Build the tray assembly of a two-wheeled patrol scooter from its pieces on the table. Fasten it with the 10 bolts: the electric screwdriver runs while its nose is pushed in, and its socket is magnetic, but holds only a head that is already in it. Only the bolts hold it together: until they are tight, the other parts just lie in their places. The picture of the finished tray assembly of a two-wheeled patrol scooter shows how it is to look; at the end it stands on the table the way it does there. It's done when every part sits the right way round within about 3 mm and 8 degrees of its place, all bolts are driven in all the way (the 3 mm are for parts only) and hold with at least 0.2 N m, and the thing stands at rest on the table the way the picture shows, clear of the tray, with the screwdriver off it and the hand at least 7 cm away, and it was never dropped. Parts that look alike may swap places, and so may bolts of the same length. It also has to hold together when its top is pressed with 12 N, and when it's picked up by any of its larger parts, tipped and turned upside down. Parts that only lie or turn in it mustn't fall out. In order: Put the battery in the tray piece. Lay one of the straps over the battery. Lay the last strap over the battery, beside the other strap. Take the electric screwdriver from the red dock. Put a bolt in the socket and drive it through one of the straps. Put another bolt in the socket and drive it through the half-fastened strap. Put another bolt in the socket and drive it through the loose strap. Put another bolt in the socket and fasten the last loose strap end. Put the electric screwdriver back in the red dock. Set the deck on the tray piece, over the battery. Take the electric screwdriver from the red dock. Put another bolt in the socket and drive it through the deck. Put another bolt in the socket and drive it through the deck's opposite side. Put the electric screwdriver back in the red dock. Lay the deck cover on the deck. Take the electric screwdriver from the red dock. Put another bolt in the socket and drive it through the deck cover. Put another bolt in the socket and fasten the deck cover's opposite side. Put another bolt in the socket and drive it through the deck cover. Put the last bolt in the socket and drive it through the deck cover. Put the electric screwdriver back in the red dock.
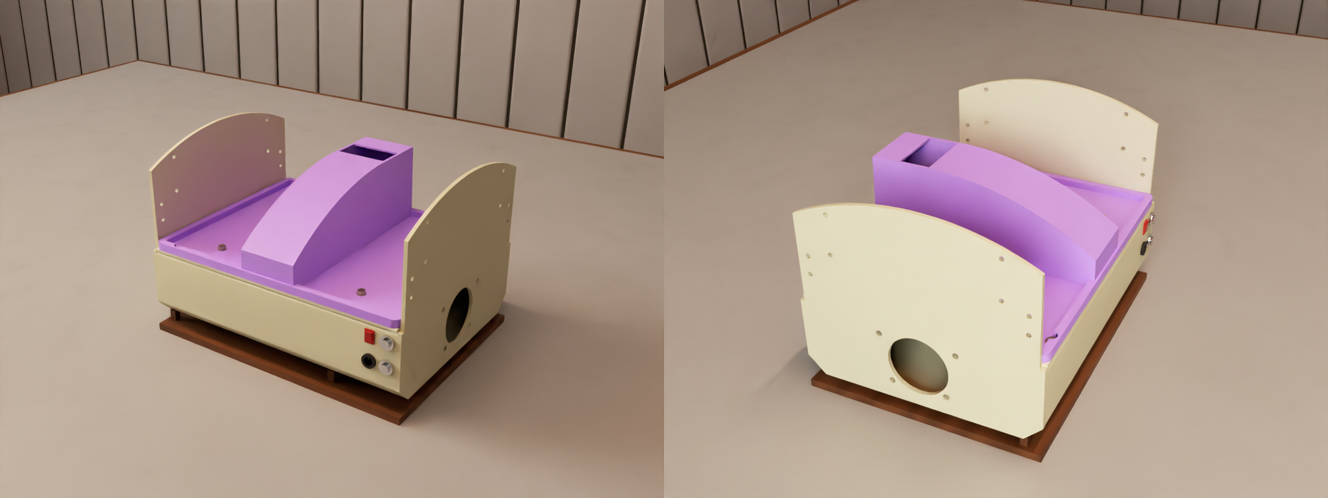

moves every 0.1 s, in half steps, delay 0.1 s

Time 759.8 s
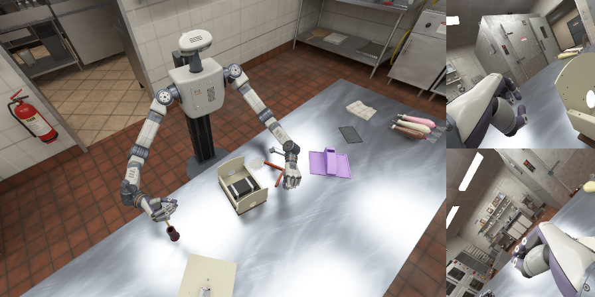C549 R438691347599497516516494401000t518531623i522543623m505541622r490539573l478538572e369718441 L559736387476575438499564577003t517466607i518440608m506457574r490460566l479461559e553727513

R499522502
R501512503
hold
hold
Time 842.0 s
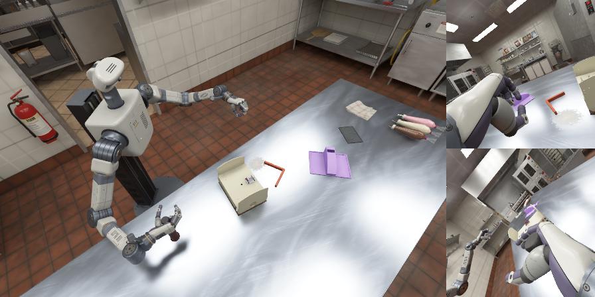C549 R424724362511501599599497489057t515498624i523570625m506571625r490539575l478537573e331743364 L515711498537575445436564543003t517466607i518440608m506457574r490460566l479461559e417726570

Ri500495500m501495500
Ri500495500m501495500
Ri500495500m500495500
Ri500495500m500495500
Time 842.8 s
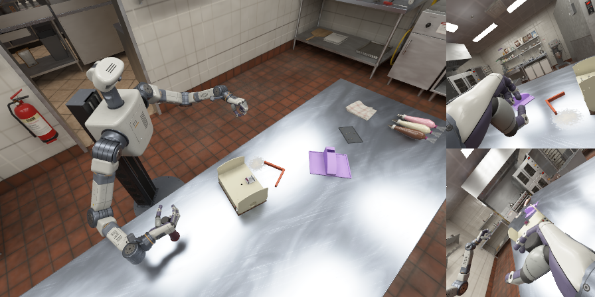C549 R424724362511501599599497489045t515498625i524558626m506559625r490539575l478537573e331743364 L515711498537575445436564543003t517466607i518440608m506457574r490460566l479461559e417726570

Ri500495500m500495500
Ri500495500m500495500
Rt500503500i500498499m500499499l501502486
Rt500515501i498494497m499495497
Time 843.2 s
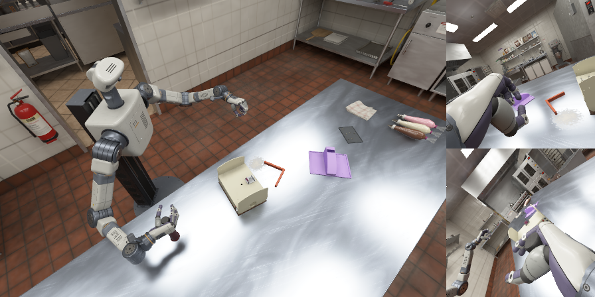C549 R424724362511501599599497489039t515499625i524552626m506553626r490539575l478537573e331743364 L515711498537575445436564543003t517466607i518440608m506457574r490460566l479461559e417726570

Rt501529499i497490494m499490493
Rt502537496i497487493m499486492
Rm499491494
Rt502527490i496489496m499488496
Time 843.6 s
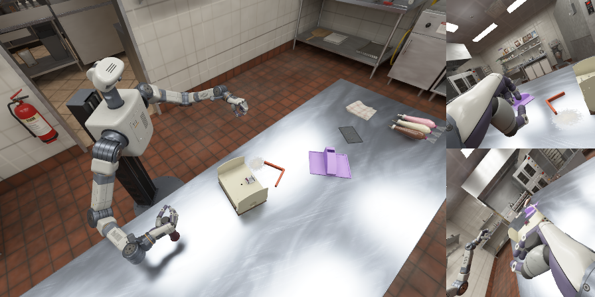C549 R425724362511501599599497489000t516530623i521539619m505540617r490539575l478537573e331743364 L515711498537575445436564543003t517466607i518440608m506457574r490460566l479461559e417726570

Ri497493499m499492499
Rt502520492
Rt503522492i496492496
Rt503522491i496490494
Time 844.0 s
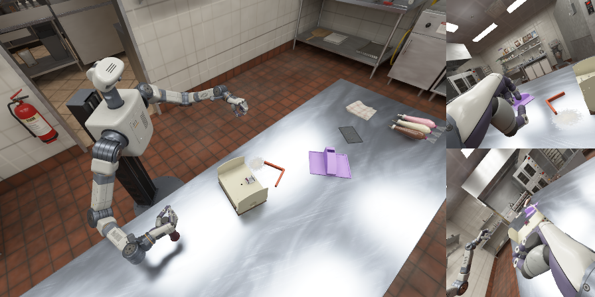C549 R424724361511501599599497489000t516532622i521540622m504534618r490538575l478537573e331743364 L515711498537575445436564543003t517466607i518440608m506457574r490460566l479461559e417726570

hold
Rt503522491
Ri496489494
hold
hold
Rt503521492i495488493
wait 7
Ri495488492
hold
hold
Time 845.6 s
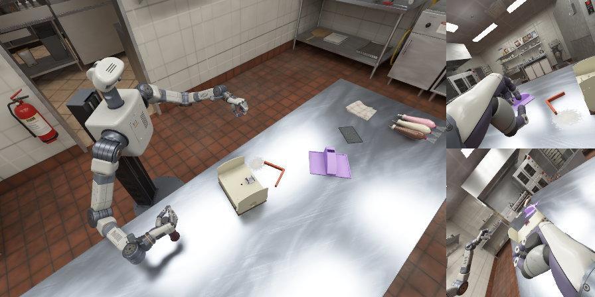C549 R425724362511501599599497489000t515532622i521540621m504534618r490539575l478537573e331743364 L515711498537575445436564543003t517466607i518440608m506457574r490460566l479461559e417726570

hold
hold
Ri495487492
hold
hold
hold
hold
hold
hold
hold
hold
Rt503520493i494486491
hold
hold
Rt504521492
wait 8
Rt504521493i494486491
hold
hold
hold
hold
hold
hold
Rt504520493
R500500500t504519494
R500496500t503518494
R500490500m500499499
R498480499t503517495i495487492
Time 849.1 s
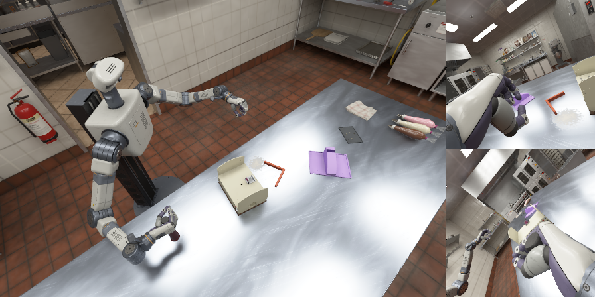C549 R425723361511501599599497489000t515531622i521539621m504534618r490538575l478537573e331743364 L515711498537575445436564543003t517466607i518440608m506457574r490460566l479461559e417726570

R499466502m500499500
R499454502
R502444501
R504438502
